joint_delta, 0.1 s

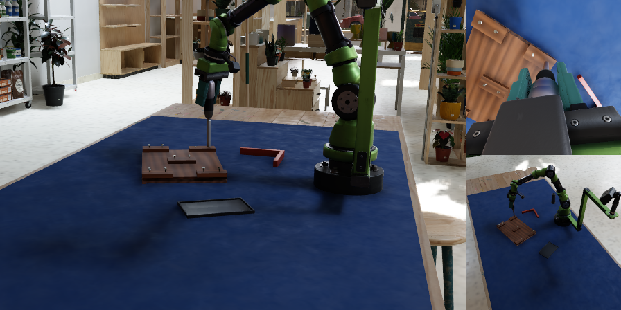R joints 18 20 -11 99 -10 54 -17, 423 -211 163, 23 -12 -97, -46 -89 1, 37. Camera -34 1545 434, 20 -95 -23, -98 -21 2

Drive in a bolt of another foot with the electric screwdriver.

R500502501507504487504463
